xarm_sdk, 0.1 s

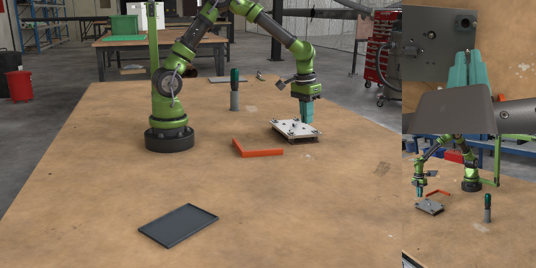R 451 -81 844, 11 0 -99, 28 -96 3, 6. Camera -70 -1216 1199, 14 94 -32, 99 -15 -2
arm.set_servo_cartesian([451.3, -81.0, 844.0, 178.0, -6.2, 16.7])
arm.set_gripper_position(55)

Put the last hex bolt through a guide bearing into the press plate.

arm.set_servo_cartesian([465.8, -68.7, 836.8, 179.3, -11.9, 15.4])
arm.set_gripper_position(45)
